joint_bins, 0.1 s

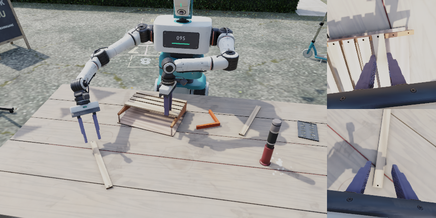R joints 68 42 -61 51 -92 60 146, 703 -348 60, 48 32 -82, 55 -83 0, 50. L joints 88 7 -89 81 -92 90 152, 462 -25 89, 0 0 -100, 98 -21 0, 27. Torso joints 293. Base. Camera 1597 128 875, -82 -13 -56, -16 99 0

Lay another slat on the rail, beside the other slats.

128 128 128 128 128 128 128 101 128 128 128 128 128 128 128 81 128 128 128 128
